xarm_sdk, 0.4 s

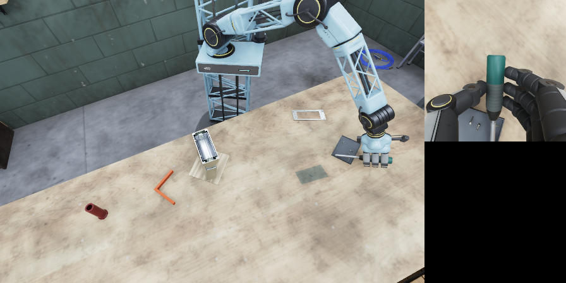R 501 801 68, 8 42 -90, 98 -19 -1, 25, tips 0 -25 175, 30 23 178, 0 23 177, -30 23 178. Base. Camera 1110 251 970, -53 -20 -82, -21 97 -10
arm.set_servo_cartesian([500.8, 800.8, 67.5, -179.6, -25.3, 78.7])
arm.set_gripper_position(141)
arm.move_thumb(0.0, -25.5, 175.0)
arm.move_index(30.3, 23.0, 178.0)
arm.move_middle(0.0, 23.1, 177.4)
arm.move_ring(-30.3, 23.1, 177.6)
base.move(0.0, 0.0, 0.0)

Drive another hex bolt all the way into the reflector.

arm.set_servo_cartesian([499.2, 795.9, 65.8, -179.8, -25.7, 79.3])
arm.set_gripper_position(56)
arm.move_thumb(0.0, -3.7, 166.1)
arm.move_index(30.3, 10.0, 173.8)
arm.move_middle(0.0, 11.8, 174.1)
arm.move_ring(-30.3, 11.8, 174.4)
